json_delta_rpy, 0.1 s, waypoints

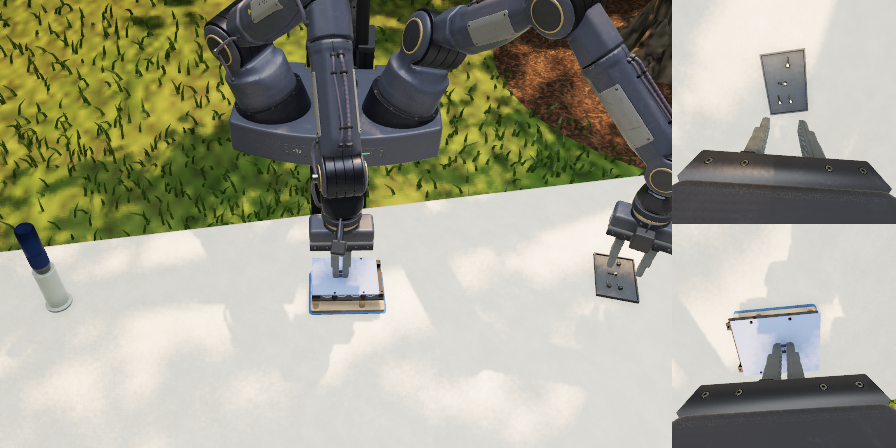R 467 30 64, 1 0 -100, 7 -100 0, 7. L 446 551 86, 0 0 -100, 40 92 0, 40. Base. Camera 1233 56 920, -72 -3 -69, -5 100 0

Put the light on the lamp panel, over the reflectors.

{"right": {"position": {"x": 2.1, "y": -1.3, "z": -1.2}, "rotation": {"roll": 0.0, "pitch": 0.2, "yaw": 0.0}, "grip": 0.00}, "left": {"position": {"x": -0.2, "y": -0.3, "z": 1.1}}, "base": {"forward": 0.0, "left": -0.6, "turn_left": 0.0}}
